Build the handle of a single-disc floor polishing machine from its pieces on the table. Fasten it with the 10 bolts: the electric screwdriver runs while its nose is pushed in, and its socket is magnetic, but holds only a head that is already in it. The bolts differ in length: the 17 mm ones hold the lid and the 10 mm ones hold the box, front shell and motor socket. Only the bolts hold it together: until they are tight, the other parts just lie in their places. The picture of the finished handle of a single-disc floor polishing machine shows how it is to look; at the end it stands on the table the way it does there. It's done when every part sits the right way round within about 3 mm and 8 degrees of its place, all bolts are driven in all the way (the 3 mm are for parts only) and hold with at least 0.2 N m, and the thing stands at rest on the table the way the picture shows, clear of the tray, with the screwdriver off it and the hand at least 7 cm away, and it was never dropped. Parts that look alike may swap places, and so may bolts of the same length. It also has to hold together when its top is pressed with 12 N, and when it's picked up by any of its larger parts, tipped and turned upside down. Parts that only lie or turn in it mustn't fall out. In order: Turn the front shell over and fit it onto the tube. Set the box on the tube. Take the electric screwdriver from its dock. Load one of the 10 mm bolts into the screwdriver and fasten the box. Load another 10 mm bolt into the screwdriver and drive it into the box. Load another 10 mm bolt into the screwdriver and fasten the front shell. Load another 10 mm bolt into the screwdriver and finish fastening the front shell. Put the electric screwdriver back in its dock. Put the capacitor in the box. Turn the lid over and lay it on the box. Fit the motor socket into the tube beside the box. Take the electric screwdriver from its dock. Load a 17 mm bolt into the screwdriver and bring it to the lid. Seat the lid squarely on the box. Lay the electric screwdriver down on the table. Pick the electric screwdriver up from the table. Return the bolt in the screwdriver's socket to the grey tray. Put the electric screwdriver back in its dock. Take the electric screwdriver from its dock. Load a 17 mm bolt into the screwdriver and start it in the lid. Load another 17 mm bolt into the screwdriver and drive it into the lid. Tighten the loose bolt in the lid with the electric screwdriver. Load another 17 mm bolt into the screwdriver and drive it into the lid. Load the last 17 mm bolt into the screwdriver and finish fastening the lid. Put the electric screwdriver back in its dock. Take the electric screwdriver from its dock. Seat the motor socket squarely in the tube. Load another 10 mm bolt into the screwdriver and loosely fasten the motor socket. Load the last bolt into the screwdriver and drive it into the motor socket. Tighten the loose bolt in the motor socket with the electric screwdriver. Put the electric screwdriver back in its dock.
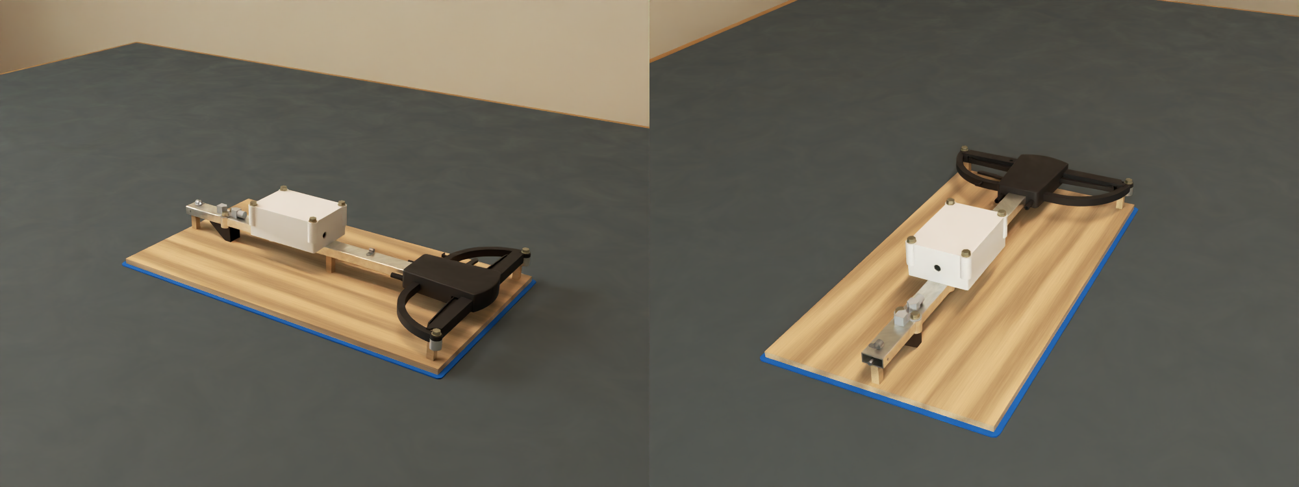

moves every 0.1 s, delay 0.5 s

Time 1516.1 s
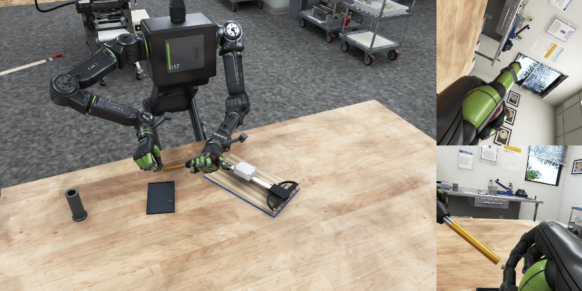C538 R451702468546568443475448418000t518541605i519553607m507545563r490543556l478542551e367651517 L487667451459423451487452586000t567405579i521456580m505463573r489464572l470450578e521697569

R502497501
R501497500
R501497499
R500497499499500500500
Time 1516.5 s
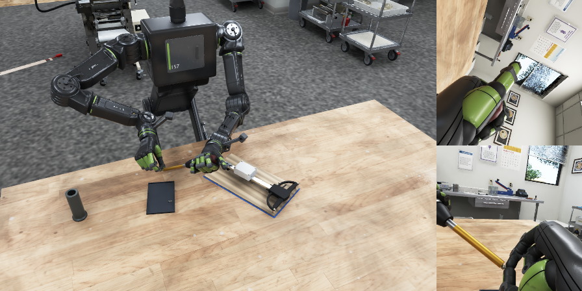C538 R453702467546568443474449418000t518541605i519553607m507545563r490543556l478542551e368651517 L488667451459423451487451586000t567405579i521456580m505463573r489464572l470450578e521697569

R500497499
hold
hold
R500498501
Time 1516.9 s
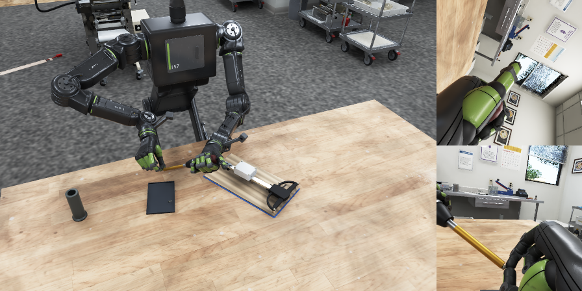C538 R453701467546568443474449418000t517541605i519553607m507545563r490543556l478542551e368651516 L488667451459423451487451586000t567405579i521456580m505463573r489464572l470450578e522697569

hold
hold
R500499500505498499500
R500499499513496496500
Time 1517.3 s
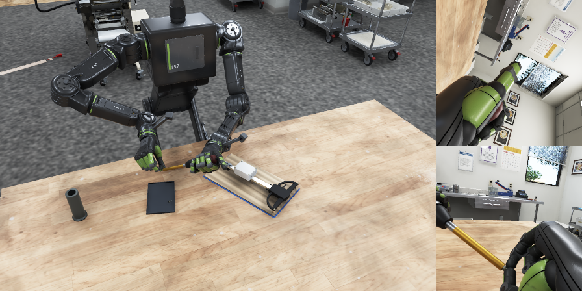C538 R453701466546568443475448418000t517541605i519553607m507545563r490543556l478542551e368651517 L488667451459423451487452587000t567405579i521456580m505463573r489464572l470450578e521697569

R500498500517494494500
R500498501518494494500t501505498
R500499501518494495500
R501499500518494495500
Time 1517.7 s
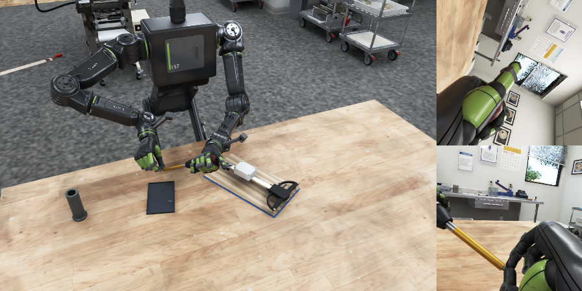C538 R453701466548570447475453415000t517541605i519553607m507545563r490543556l478542551e367650517 L488667451460423451487452587000t567405579i521456580m505463573r489464572l470450578e521697569

R501498500513496496500t501503499i501497498m500500501r499500501l501500501 L501498501
R501497501m500499502r500500502l501499502
Rm500499503r500499503
hold
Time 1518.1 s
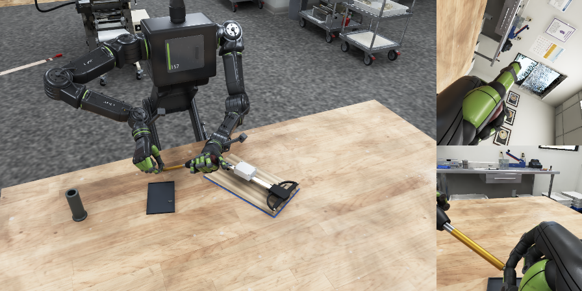C538 R453702467558576472480479404000t517541606i519553607m507545563r490543556l478542551e361646521 L487667451460423451487452587000t567405579i521456580m505463573r489464572l470450578e521697569

Rt501504498i500496498
R501499501504497499500t501505497i500495497m500500499r500501499e500494500
R501501500511494497500t501506497i501495497m500501498r500501498l500501499
R501501500516492496500
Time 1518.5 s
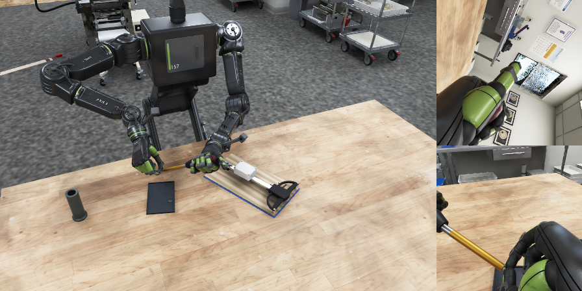C538 R453702467561577479482488402000t517541606i520553607m507544565r490542558l479541553e359644522 L488667451459423451487452587000t567405579i521456580m505463573r489464572l470450578e521697568

R500501501517491495500m500501498r500501498l500501498 Lr500500497
R500498500515491495500
R501498500513493496500
R501498501511494497500 Lr500500496
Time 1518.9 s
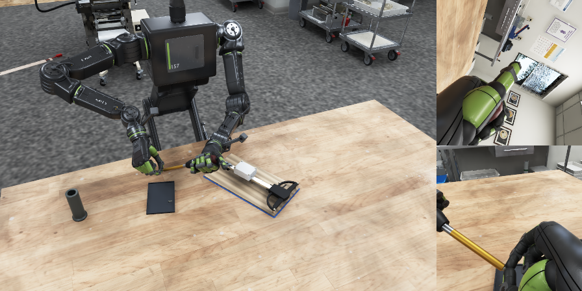C538 R453702467563577488486495401000t517541606i519553607m507544565r490542558l479541553e359641522 L488667451459423451487452587000t567405579i521456580m505463573r489464572l470450578e522696568

R501498501508496498500
hold
R500499502 Li500501496
hold
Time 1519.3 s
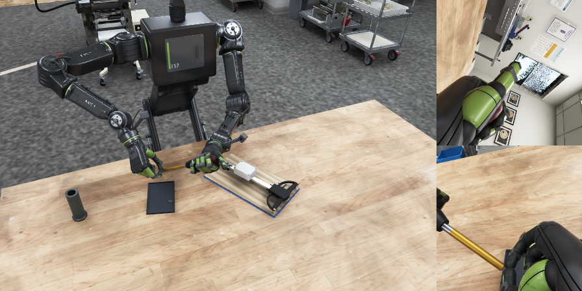C538 R453702468568572513499518402000t517541606i520553607m507545563r490543556l478542551e360635522 L488667451459423451487452587000t567405579i521456580m505463573r489464572l470450578e522696569

hold
R501500502503499499500 Ll500501499
R502500502507496498500e503505498
R502500501510495497500 Lm500500496e503500498
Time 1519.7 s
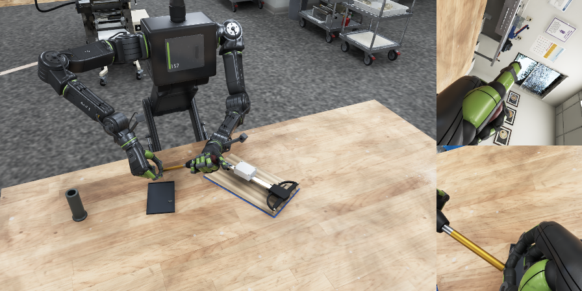C538 R454702468569569520503525403000t517541606i520553607m507545563r490543556l478542551e361632521 L488667451459423451487452587000t567405579i521457580m505464573r489465571l470450578e521696569

R502500502512493497500
R502498501514492496500
R501501502516491495500t502506497 Lm500500495
R502500501516491494500t501504498i500496498
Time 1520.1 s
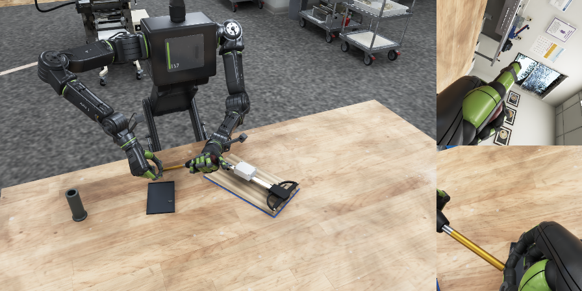C538 R454702468570567525505530405000t517541606i520553607m507545563r490543556l478542551e362632520 L488667451459423451487452587000t567405579i521457580m505464573r489465571l470451577e521697569

R502499502513493495500t501503498i500497499m500499502r499499501l500499501
Rt501504498r500499502l500499502
Rm500499502 Lr500500496
Ll501501499
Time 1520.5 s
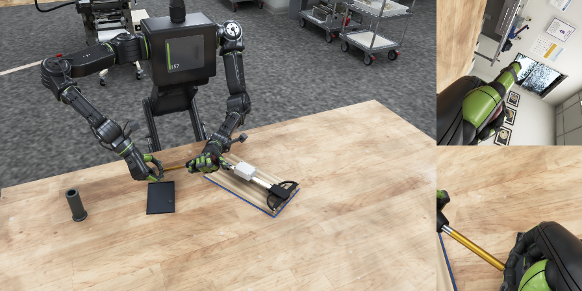C538 R454702469569556545517548414000t517541606i520553607m507545563r490543556l478542551e364639518 L488667451459423451487452587000t567405579i521457580m505464572r489465571l470451577e522696568

Rt502505497i501497498l501500500
R501498501499501502500t502506497i501496498m500501499r499500499
R500498501494506505500l500501499 Li501501496l501501498
R500497502489511508500t501505497m500501498r500501498
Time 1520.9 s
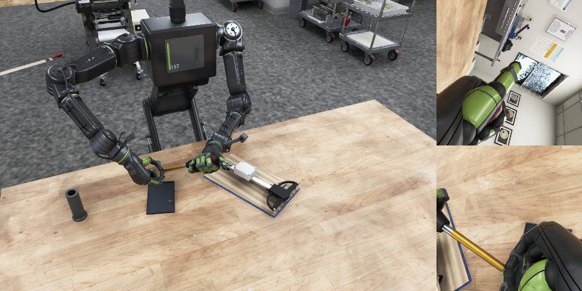C538 R454702469568547556525557421000t517541606i519552607m507544565r490542558l478541553e366642517 L488667451459423451487452587000t567405579i521457579m505464572r489465571l470451577e523696568

R500496504486513510500i500497498
R501496504486513510500l500500499e497477504
R502496504487512508500
R502497503489510505500e499494502
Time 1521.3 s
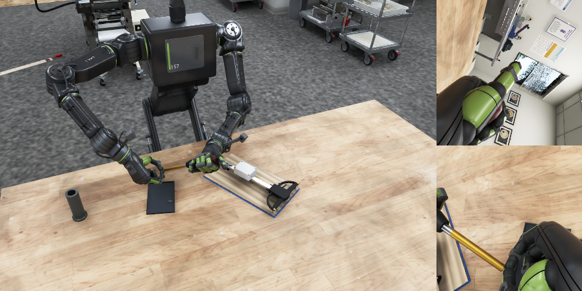C538 R454702469568551552520555419000t518541606i520552607m507545564r490542557l478541552e366640517 L488667451459423451487452587000t567405579i521458579m505465572r489466570l471452577e523696568

R500498503
R498500502498502501500 Lr500500496
R497500501e497507501
R498501502
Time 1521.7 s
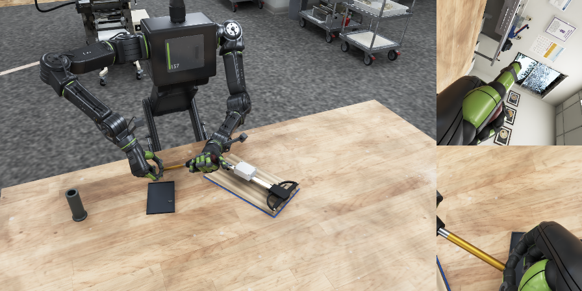C538 R454701469568570524496537407000t518541606i519553607m507545563r490543556l478542551e363631519 L488667451459423451487452587000t568405579i522458579m505465572r489466570l471452577e523696568

Lm500499495
R499500502
hold
hold
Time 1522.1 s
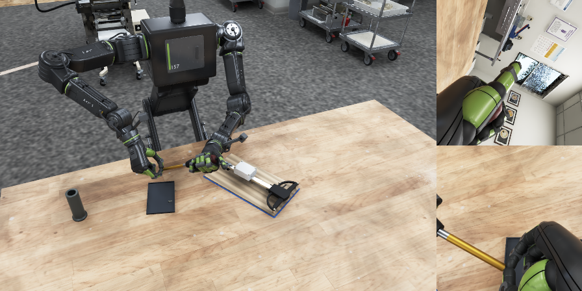C538 R453701469568571520493533406000t518541606i519553607m507545563r490543556l478542551e362632521 L487667451459423451487451586000t568405579i522458579m505465571r489466570l471452577e522696568

hold
hold
hold
hold
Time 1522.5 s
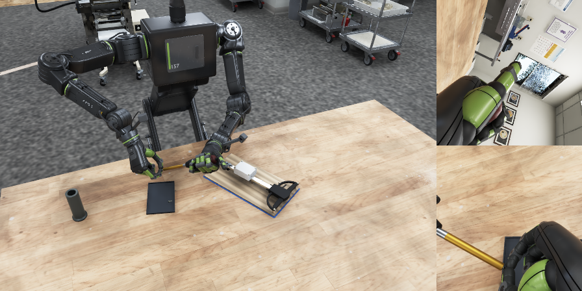C538 R453702469567571520492533406000t519541606i519553607m507545563r490543556l478542551e361633521 L487667451459423451487452587000t568405579i522458579m505465571r489466570l471452577e522696568

hold
hold
hold
hold
hold
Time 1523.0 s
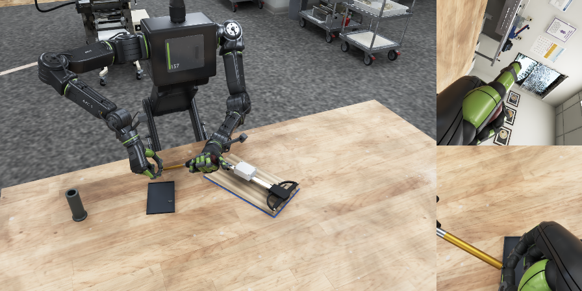C538 R453702469567571520492533406000t518541606i519553607m507545563r490543556l478542551e361633521 L488667451459423451487452587000t568405579i522458579m505465571r489466570l471452576e522696568

hold
Ri500497499
hold
hold
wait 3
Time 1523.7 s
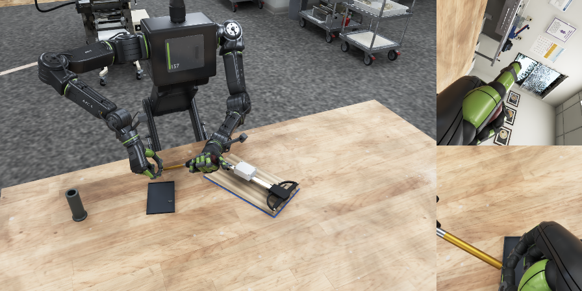C538 R453702469567571520492533406000t518541606i519553607m507545563r490543556l478542551e361633521 L488667451459423451487452587000t568405579i522458579m505465571r489466570l471452576e522696568

Rt500505496
hold
hold
hold
hold
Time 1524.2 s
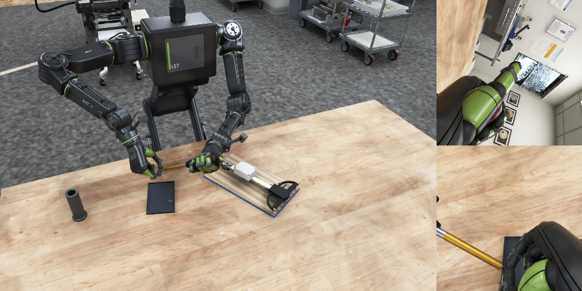C538 R453702469567571520492533406000t518541606i519553607m507545563r490543556l478542551e361633521 L488667451459423451487452587000t568405579i522458579m505465571r489466570l471452576e522696568

hold
hold
hold
hold
hold
hold
hold
hold
Rt500506496
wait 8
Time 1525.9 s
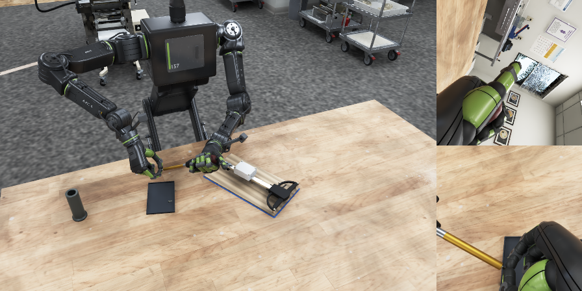C538 R453702469567571520492533406000t518540606i519553607m507545563r490543556l478542551e361633521 L488667451459423451487452587000t568405579i522458579m505465571r489466570l471452576e522696568

hold
hold
hold
hold
hold
Ri500498499
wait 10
Lm500499495
hold
hold
Ri500498500
hold
hold
Rt501503499i501496498 Li500501496
hold
hold
hold
Lm500499495l500501499
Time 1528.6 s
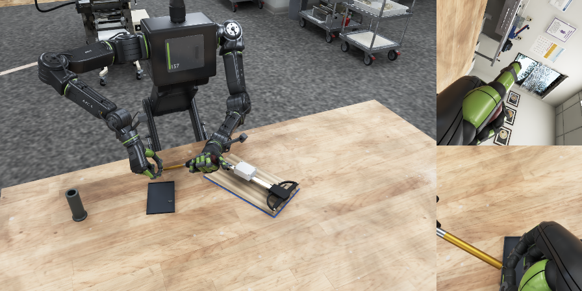C538 R453702469567571520492533406000t518542605i519553608m507545563r490543556l478542551e361633521 L488667451459423451487452587000t568405579i522458579m505465571r489467569l471452576e522696568

hold
hold
Ll500501498
Lr500500496
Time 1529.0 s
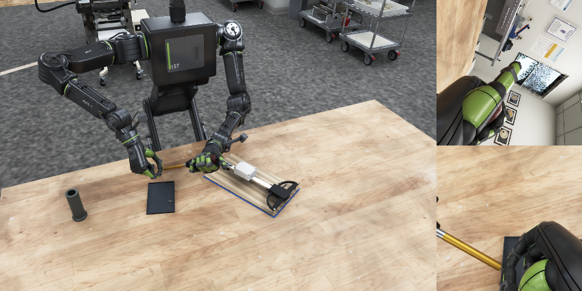C538 R453702469567571520492533406000t518542605i519552608m507545563r490543556l478542551e361633521 L488667451459423451487452587000t568405579i522459578m505465571r489467569l471452576e523696568

hold
hold
Lm500499495
R501499501
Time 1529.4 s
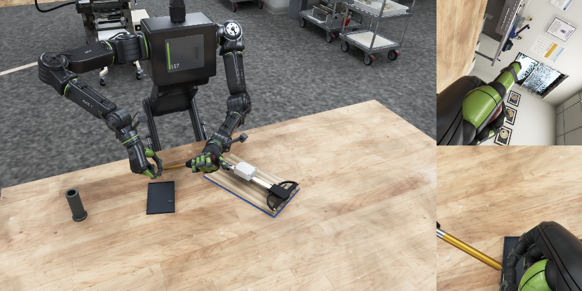C538 R453702469567571520492533406000t518542605i519552608m507545563r490543556l478542551e361633521 L488667451459423451487452587000t568405579i522459578m505465571r489467569l471453576e523696568

hold
hold
R501499502
hold
hold
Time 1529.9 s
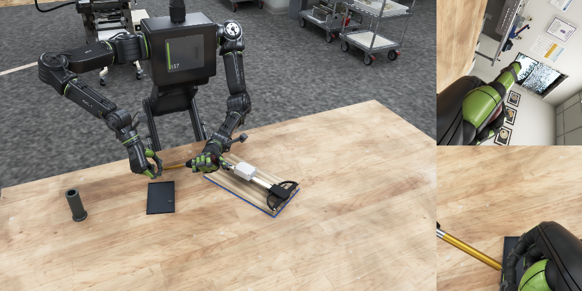C538 R453702469567571520492533406000t518542605i519552608m507545563r490543556l478542551e361633521 L488667451459423451487452587000t568405579i522459578m505466570r489467569l471453576e523696568

hold
hold
hold
hold
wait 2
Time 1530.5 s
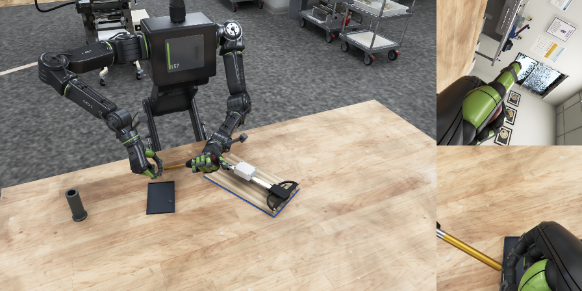C538 R453702469567571520492533406000t518542605i519552608m507545563r490543556l478542551e361633521 L488667451459423451487452587000t568405579i522459578m505466570r489467569l471453576e523696568

hold
hold
hold
hold
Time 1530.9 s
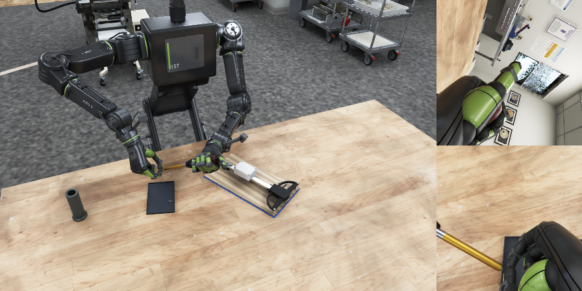C538 R453702469567571520492533406000t518542605i519552608m507545563r490543556l478542551e361633521 L488667451459423451487452587000t568405579i522459578m505466570r489467569l471453576e523696568

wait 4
L501497501
Rt500499500i500501499m500499504r500500503l501499503 L503496501500499502500
R500500502t500495501i499505500m499500507r500496505l501497505 L505494502500499501500
R499500502t500493501i499507500m499499509r500497508l501498507e498506501 L506494504500500499500
R499500502t500493502i499505501m500499507 L507494510499500494500
R500500504m500499504l500500504 L507495518498500489500
R503501507498501501500m500500502r500500502e499506501 L507495526497500484500
R508502512497502503500 L507495530496501481500e531506519
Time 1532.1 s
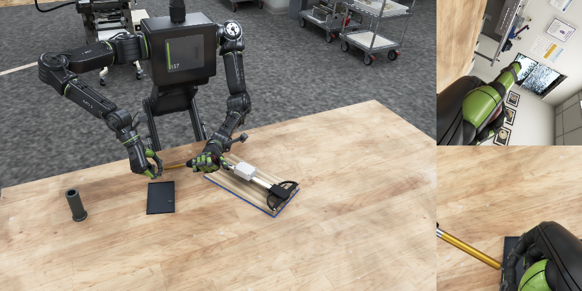C538 R453702469567571520492533406000t518540605i519555607m506544568r490540560l479540555e361633521 L489666451459423451487452587000t568405579i522459578m505466570r489467569l471453576e523696568

R512503517496503504500e505505495 L506495532495501480500
R517503520495504505500t500501500 L506492532494502480500e538493517
R518508523494505506500e513508490 L506497531494502480500
R521506524494504506500 L506496531493503480500
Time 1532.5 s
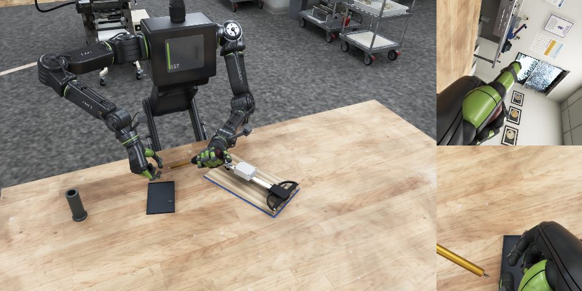C538 R453703471567572519492533406002t518534607i518559608m506543574r490540565l479539560e360635521 L491665457448429453480457588000t568405579i522459578m505466570r489467569l471453576e530700574

R522504524494504505500 L505493532492504480500
R521506524494504505500 L505494532492504480500
R520505523494504506500 L505495531492504481500
R519504523494505506500 L506494531491505481500
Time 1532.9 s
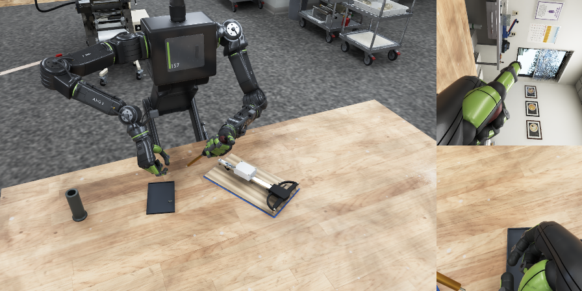C538 R459706478562578510484525405002t518535607i518559608m506543574r490540566l478539560e364638519 L493664471428444458470470591000t568405579i522459578m505466570r489467569l471453576e544700582

R519505523494505505500e538505484 L506495531491506482500r500499496
R520505523494504505500 L504496529491506483500
R519505523494504506500 L503499524493505486500
R519506523494504506500e541522491 L502504516495503490500
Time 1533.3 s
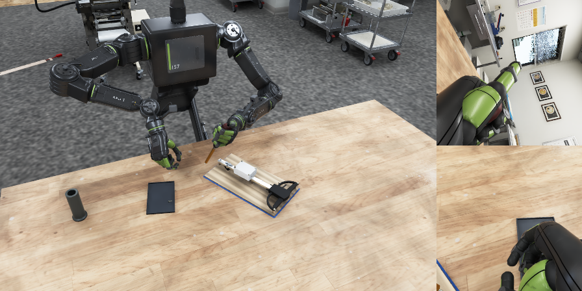C538 R467709487556583500477515404001t518535607i518559608m506543574r490540566l478539560e374640512 L494663484413463468469490595000t568405579i522459578m505466570r489467569l471453576e561693589

R518505522494504506500 L501509509497502495500e504493505
R517505521495504505500 L499512503
R515503518495504504500 L499512501500501499500
R511503514497503503500 L499509501
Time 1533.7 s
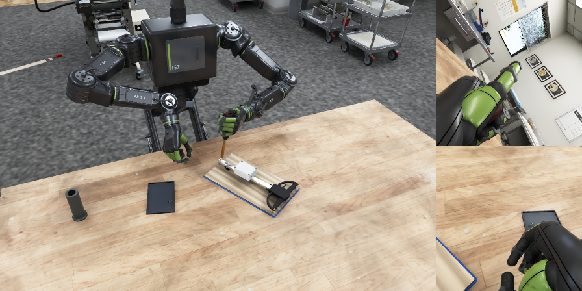C538 R475711497549586488470504405001t518535607i518559608m506543574r490540566l478539560e391643506 L495663496404482478476508597000t568405579i522459578m505466570r489467569l471453576e574680594

R507501509498501502500 L499504501500500498500
hold
hold
hold
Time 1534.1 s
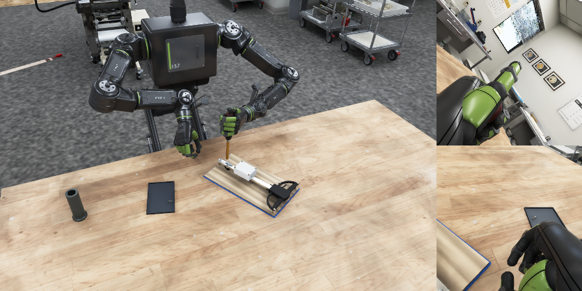C538 R482714505541589479464495407001t518535607i518559608m506543574r490540566l478539560e409651504 L495668498403486480478511597000t568405579i522459578m505466570r489467569l471453576e575680596

hold
hold
hold
hold
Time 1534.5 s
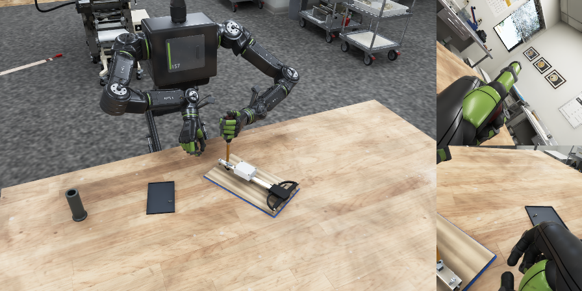C538 R484714507540589477463492407001t518535607i518559608m506543574r490540566l478539560e413653505 L495670499403487480478511597000t568405579i522459578m505466570r489467569l471453576e575680596

hold
hold
hold
hold
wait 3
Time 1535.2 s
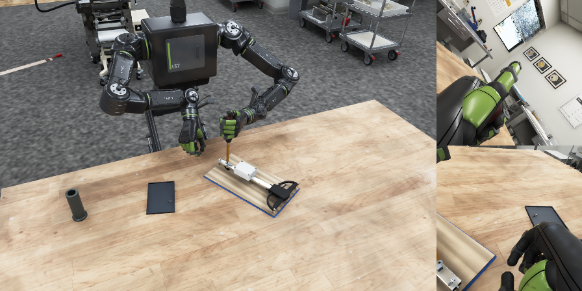C538 R484714507540589477463492407001t518535607i518559608m506543574r490540566l478539560e413653505 L495670499403487480478511597000t568405579i522459578m505466570r489467569l471453576e575680596

hold
hold
hold
hold
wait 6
